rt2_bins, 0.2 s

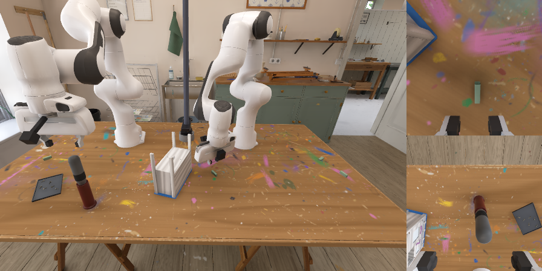R 607 -316 303, 0 0 -100, 0 -100 0, 80. L 370 159 86, -12 -8 -99, -57 82 0, 30. Camera 1107 108 591, -89 0 -45, -1 100 1

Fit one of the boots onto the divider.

0 128 128 128 128 128 128 0 127 128 118 128 128 128 160
